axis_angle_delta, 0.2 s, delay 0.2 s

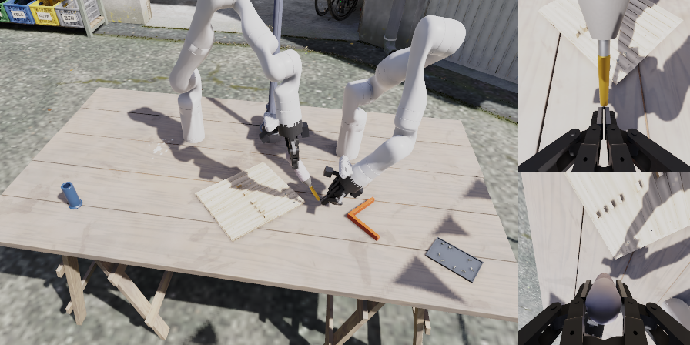R 399 126 226, 9 18 -98, -97 -22 -13, 35. L 400 248 61, 0 -57 -82, -100 0 0, 2. Camera 1323 159 1017, -72 -12 -68, -16 99 0

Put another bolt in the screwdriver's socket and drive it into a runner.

right position: 0.0 0.0 0.1; rotation: 0.51 0.03 -0.86 0.5; gripper: 2.5
left position: -0.1 -0.1 0.4; rotation: -0.87 0.35 -0.34 0.1; gripper: 0.0
